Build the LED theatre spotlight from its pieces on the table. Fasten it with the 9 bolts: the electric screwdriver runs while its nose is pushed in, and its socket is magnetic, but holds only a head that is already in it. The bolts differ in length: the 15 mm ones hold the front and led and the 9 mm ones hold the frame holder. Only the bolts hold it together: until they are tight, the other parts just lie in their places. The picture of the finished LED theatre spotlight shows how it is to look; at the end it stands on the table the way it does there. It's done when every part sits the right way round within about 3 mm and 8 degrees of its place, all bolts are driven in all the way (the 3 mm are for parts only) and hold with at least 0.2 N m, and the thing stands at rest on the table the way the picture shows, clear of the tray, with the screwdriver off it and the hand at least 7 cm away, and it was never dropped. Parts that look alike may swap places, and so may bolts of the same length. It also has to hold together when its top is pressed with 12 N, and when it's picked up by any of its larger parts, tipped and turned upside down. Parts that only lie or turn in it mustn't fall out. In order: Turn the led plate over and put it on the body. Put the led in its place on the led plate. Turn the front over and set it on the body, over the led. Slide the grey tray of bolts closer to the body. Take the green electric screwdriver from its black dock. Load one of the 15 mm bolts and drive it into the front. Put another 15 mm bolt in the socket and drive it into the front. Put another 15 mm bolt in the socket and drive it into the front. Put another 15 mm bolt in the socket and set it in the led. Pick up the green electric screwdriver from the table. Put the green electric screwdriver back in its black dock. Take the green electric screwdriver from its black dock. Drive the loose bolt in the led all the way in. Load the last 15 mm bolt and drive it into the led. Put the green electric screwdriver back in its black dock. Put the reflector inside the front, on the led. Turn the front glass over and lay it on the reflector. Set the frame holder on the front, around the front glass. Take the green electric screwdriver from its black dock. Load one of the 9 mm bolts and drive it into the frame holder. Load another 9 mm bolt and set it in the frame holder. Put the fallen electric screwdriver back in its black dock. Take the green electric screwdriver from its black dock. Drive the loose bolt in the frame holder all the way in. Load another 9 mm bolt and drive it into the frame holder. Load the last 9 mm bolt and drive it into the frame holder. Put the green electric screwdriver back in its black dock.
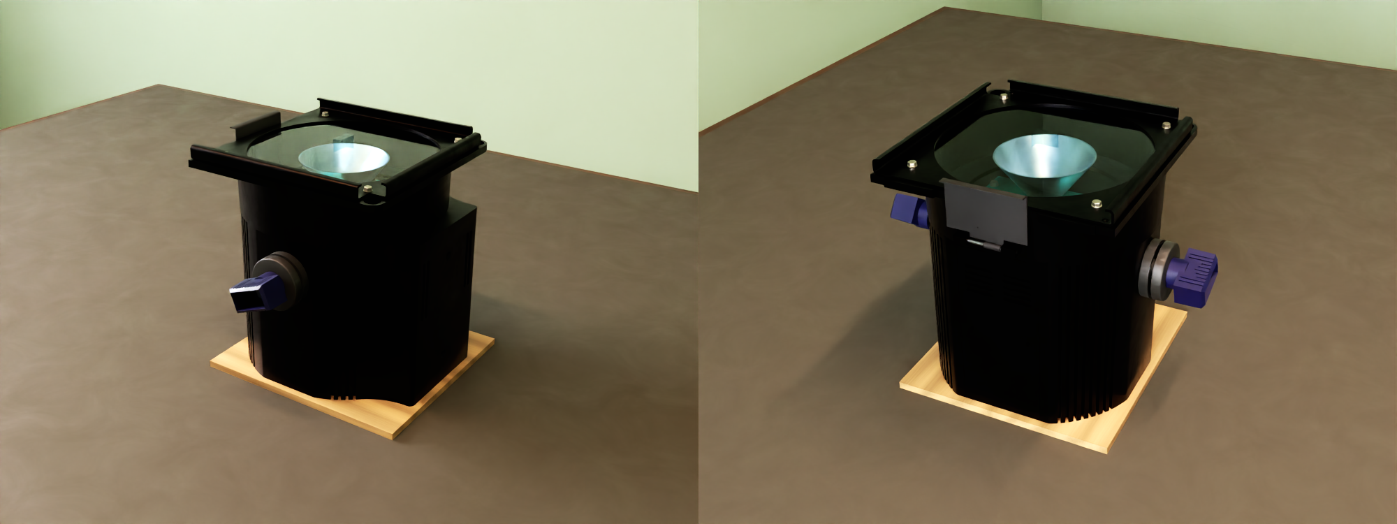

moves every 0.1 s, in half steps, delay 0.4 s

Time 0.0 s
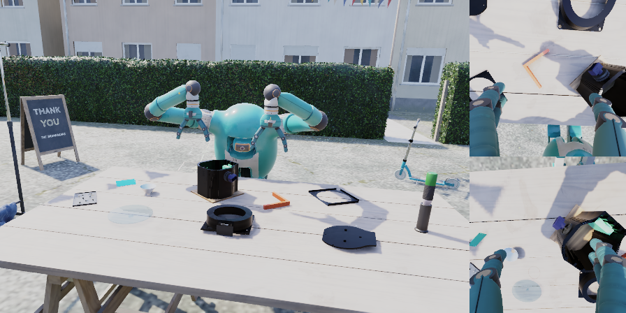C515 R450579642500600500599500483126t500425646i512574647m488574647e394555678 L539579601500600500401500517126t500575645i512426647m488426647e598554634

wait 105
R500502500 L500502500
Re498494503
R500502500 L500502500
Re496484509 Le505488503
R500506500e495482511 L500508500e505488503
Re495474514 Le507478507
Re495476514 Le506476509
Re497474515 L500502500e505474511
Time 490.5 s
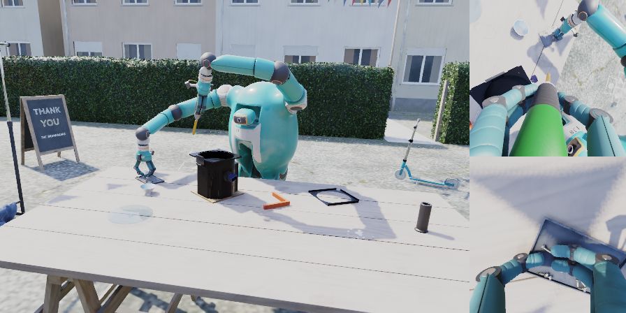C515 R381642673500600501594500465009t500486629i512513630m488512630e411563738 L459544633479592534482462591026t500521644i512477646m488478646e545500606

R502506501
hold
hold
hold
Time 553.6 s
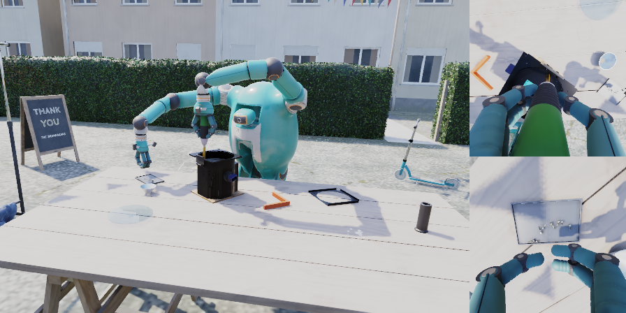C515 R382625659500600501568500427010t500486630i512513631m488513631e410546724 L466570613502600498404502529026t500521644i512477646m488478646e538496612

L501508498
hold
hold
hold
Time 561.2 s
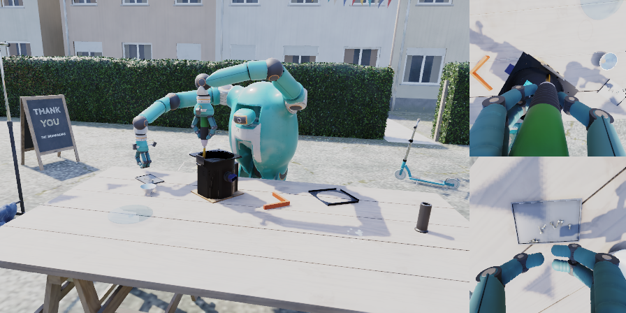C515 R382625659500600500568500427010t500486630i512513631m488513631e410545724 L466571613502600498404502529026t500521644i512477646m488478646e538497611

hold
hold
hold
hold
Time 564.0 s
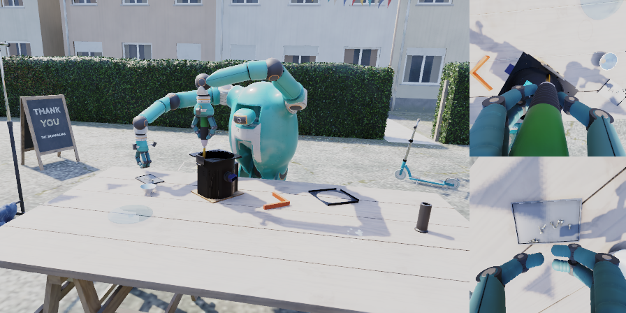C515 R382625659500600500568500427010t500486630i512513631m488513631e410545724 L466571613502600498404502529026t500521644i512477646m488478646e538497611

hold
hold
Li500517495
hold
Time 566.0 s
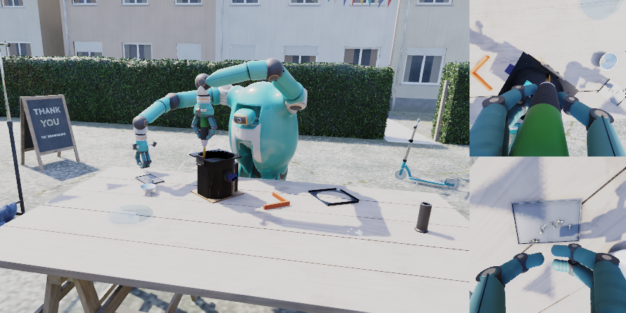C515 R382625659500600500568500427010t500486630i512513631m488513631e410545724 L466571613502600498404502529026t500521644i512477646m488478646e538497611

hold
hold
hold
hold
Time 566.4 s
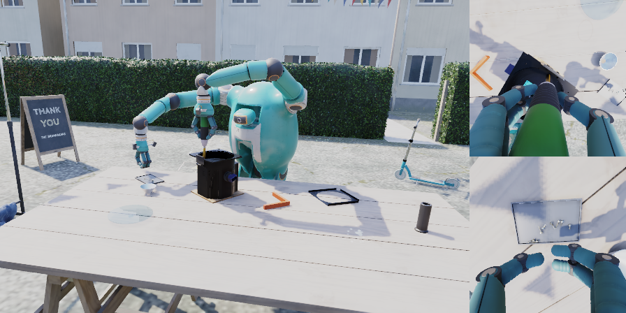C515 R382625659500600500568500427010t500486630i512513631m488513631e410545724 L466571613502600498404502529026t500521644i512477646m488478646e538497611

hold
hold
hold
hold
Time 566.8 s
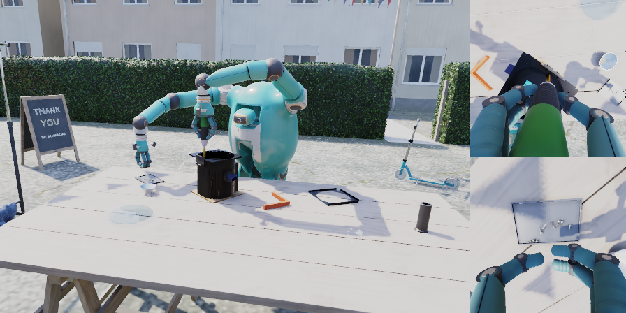C515 R382625659500600500568500427010t500486630i512513631m488513631e410545724 L466571613502600498404502529026t500521644i512477646m488478646e538497611

hold
hold
hold
hold
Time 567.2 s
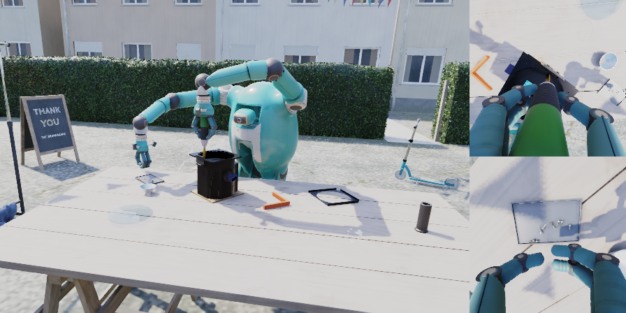C515 R382625659500600500568500427010t500486630i512513631m488513631e410545724 L466571613502600498404502529026t500521644i512477646m488478646e538497611

hold
hold
hold
hold
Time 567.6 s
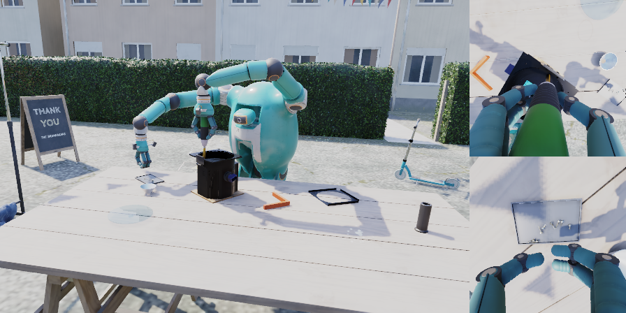C515 R382625659500600500568500427010t500486630i512513631m488513631e410545724 L466571613502600498404502529026t500521644i512477646m488478646e538497611

hold
hold
hold
hold
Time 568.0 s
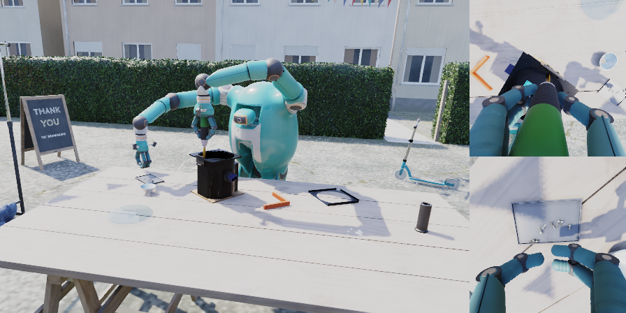C515 R382625659500600500568500427010t500486630i512513631m488513631e410545724 L466571613502600498404502529026t500521644i512477646m488478646e538497611

hold
hold
hold
Rt500499500i500501500m500501500
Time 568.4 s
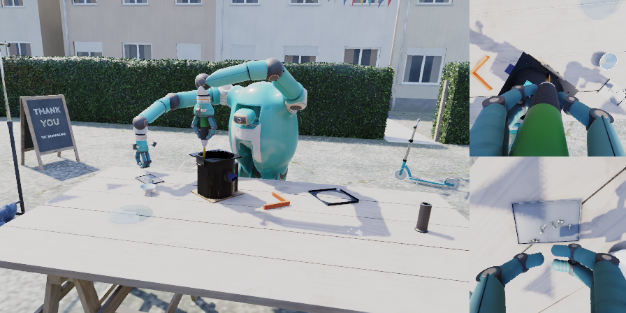C515 R382625659500600500568500427010t500486630i512513631m488513631e410545724 L466571613502600498404502529026t500521644i512477646m488478646e538497611

R500502500500512503500e500492497
R497504500500532503500t500499500
R496506502500558503500t500497500i500503500m500502500
R495512504499582504500t500498500i500501500m500501500
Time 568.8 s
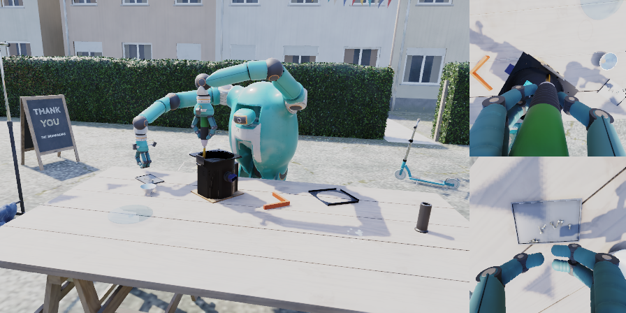C515 R382625659500600500568500427010t500486630i512513631m488513631e410545724 L466571613502600498404502529026t500521644i512477646m488478646e538497611

R495514504498596506500t500496500i500504500m500504500
R495512504498600506500t500499500i500501500m500501500e498500499
R495512504498600506500t500495500i500505500m500505500
R494512505497598508500t500499500i500501500m500501500
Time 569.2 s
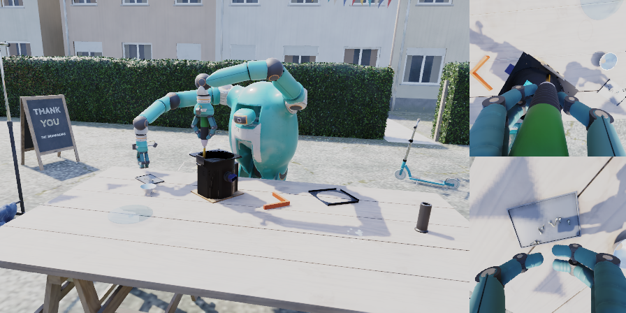C515 R382626659499600501549502413012t500485629i512514631m488514631e410545724 L467571613502600498404502529026t500521644i512477646m488478646e538497611

R495512504494600508500t500495500i500505500m500506500
R495514504494600508500t500499500i500501500m500501500e501500498
R495514504493600507500t500494500i500506500m500506500
R493512503493600507500t500499500i500501500m500501500
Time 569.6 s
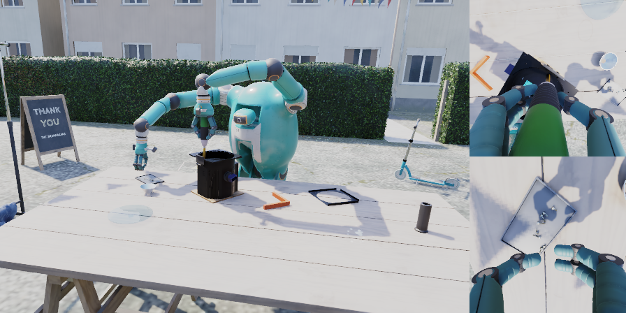C515 R381628660495600503478501402018t500482629i512517631m488517631e410546724 L466571613502600498404502529026t500521644i512477646m488478646e538497611

R492512504492600509500t500494501i500506500m500506500
R495514504492598509500t500499500i500500499m500500499e501502498
R497520505492584509500t500495500i500505499m500505499
R497526500493564507500i500504500m500504500
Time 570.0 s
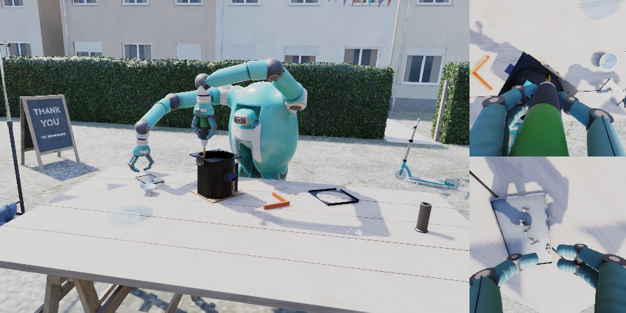C515 R380631661491600503418495443026t500478629i512521631m488521631e410546724 L466571613502600498404502529026t500521644i512477646m488478646e538497611

R499532502496538502500
R497534500497514500500
R498524499
R500510500500500500500
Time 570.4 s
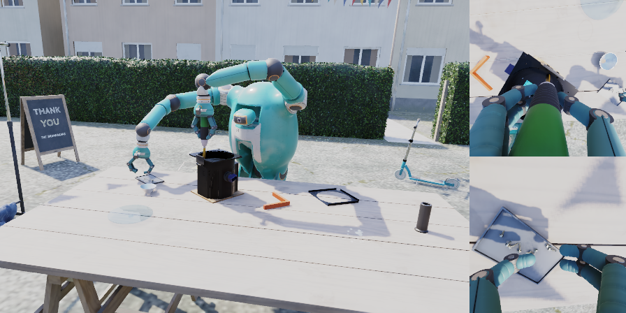C515 R378634662488599504401487511033t500474630i512524630m488524630e411548723 L466571613502600498404502529026t500521644i512477646m488478646e538497611

hold
hold
hold
hold
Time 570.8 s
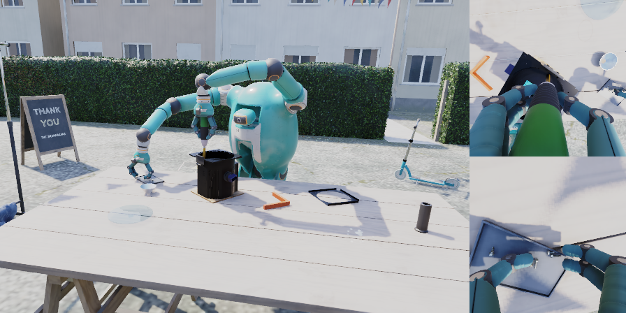C515 R378641662487599504405487527040t500471630i512528631m488528631e412552722 L466571613502600498404502529026t500521644i512477646m488478646e538497611

hold
hold
hold
hold
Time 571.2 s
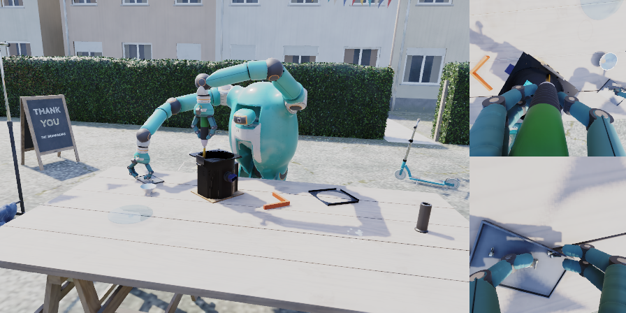C515 R378641662487599504405487528040t500471630i512528631m488528631e412552722 L466571613502600498404502529026t500521644i512477646m488478646e538497611

hold
hold
hold
hold
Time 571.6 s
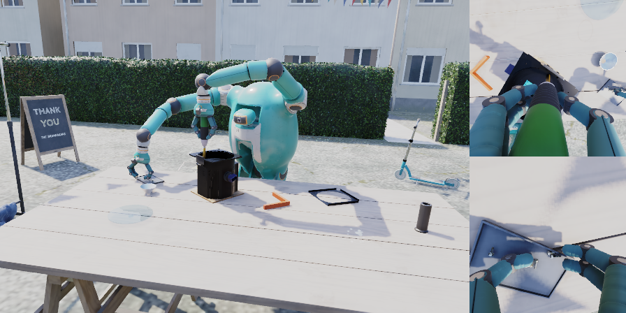C515 R378641662487599504405487528040t500471630i512528631m488528631e412552722 L466571613502600498404502529026t500521644i512477646m488478646e538497611

hold
hold
hold
hold
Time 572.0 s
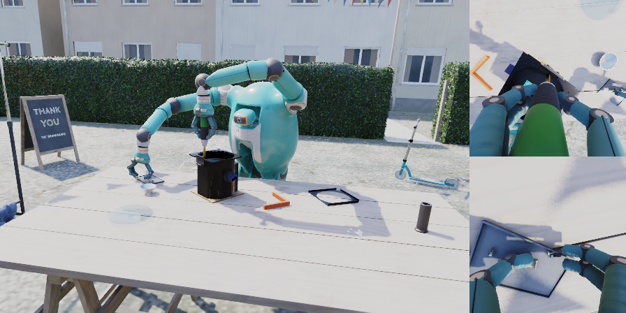C515 R378641662487599504405487527040t500471630i512528631m488528631e412552722 L466571613502600498404502529026t500521644i512477646m488478646e538497611

hold
hold
hold
hold
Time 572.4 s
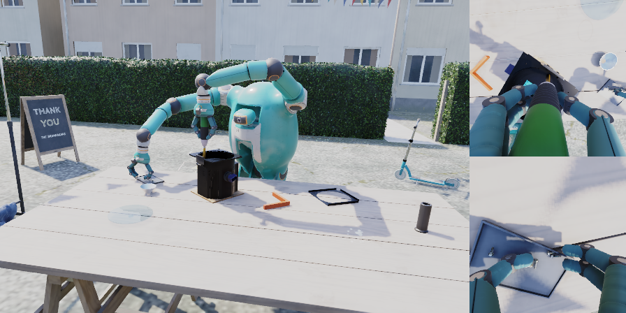C515 R378641662487599504405487528040t500471630i512528631m488528631e412552722 L466571613502600498404502529026t500521644i512477646m488478646e538497611

hold
hold
hold
hold
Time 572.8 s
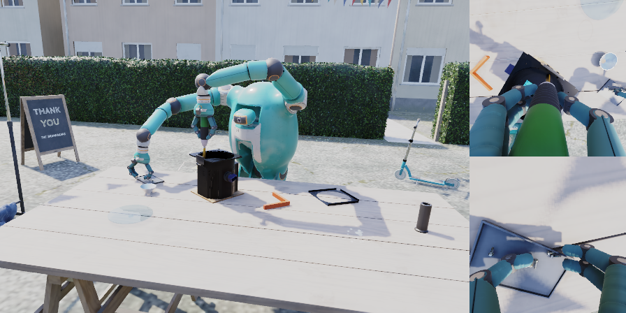C515 R378641662487599504405487528040t500471630i512528631m488528631e412552722 L466571613502600498404502529026t500521644i512477646m488478646e538497611

hold
hold
R500502500
R500506497
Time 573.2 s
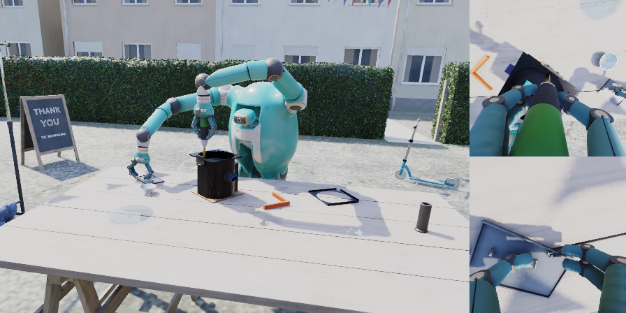C515 R378641662487599504405487527040t500471630i512528631m488528631e412552722 L466571613502600498404502529026t500521644i512477646m488478646e538497611

R498510499
R500508503
R503504507
R503502509
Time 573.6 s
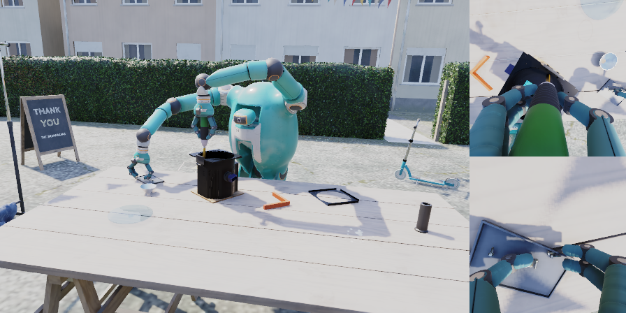C515 R378641662487599504405487528040t500471630i512528631m488528631e412552722 L466571613502600498404502529026t500521644i512477646m488478646e538497611

R504502512
R502502511
R503502509
R504500512
